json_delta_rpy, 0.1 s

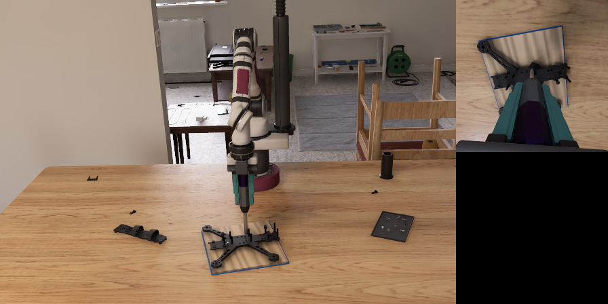R 398 -13 136, -1 0 -100, 0 100 0, 28. Camera 1703 94 830, -92 -10 -38, -9 99 -6

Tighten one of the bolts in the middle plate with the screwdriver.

{"arm": {"position": {"x": -2.7, "y": -1.4, "z": 1.5}, "grip": 0.00}}
